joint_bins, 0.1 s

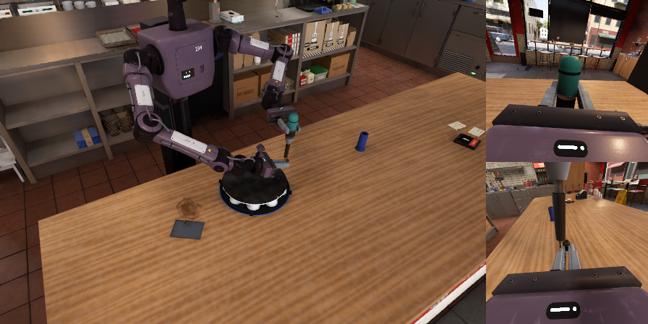R joints 64 29 -98 69 7 22 -111, 644 50 127, 40 89 -23, 91 -41 0, 5. L joints 71 47 -94 106 22 -31 -107, 658 47 304, 90 -43 -5, -43 -90 4, 36. Torso joints 717. Base. Camera 1197 -748 928, -55 54 -64, 70 71 0

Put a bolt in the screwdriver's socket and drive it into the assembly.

127 132 127 130 129 129 127 0 128 128 128 128 128 128 128 2 128 128 128 128
